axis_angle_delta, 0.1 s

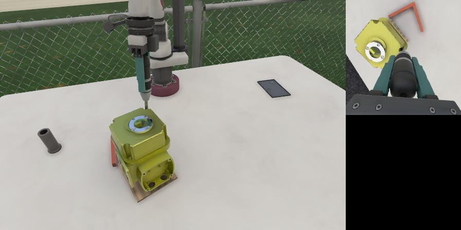R 381 -108 267, 12 -8 -99, -90 42 -14, 35. Camera 866 -125 561, -74 15 -65, 22 97 -4

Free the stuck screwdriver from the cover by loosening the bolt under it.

position: 0.0 0.0 0.0; rotation: -0.44 -0.90 0.03 1.9; gripper: 2.6
